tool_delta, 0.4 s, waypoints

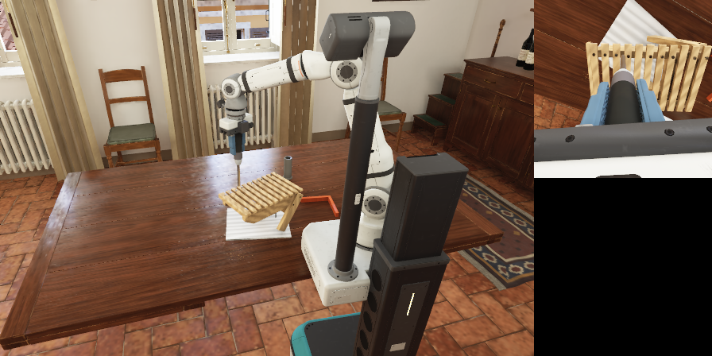R -105 543 1129, -1 100 0, 70 1 71, 31. Base. Camera 874, 0 50 86, 100 0 0

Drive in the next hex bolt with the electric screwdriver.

R498507499499500469470 B500500500
